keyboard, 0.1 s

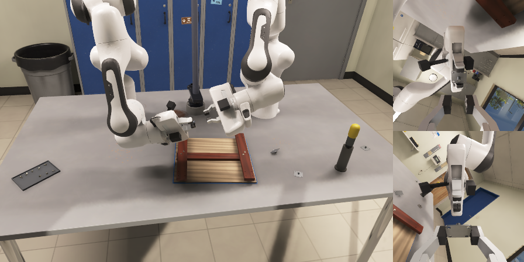R -8 588 946, 96 -29 -2, -25 -80 -54, 33. L 57 564 958, -93 34 -15, 31 47 -83, 20. Camera 1576, 1 55 84, 100 -2 0

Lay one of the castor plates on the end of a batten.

R> x10 L> a2 f1 s1
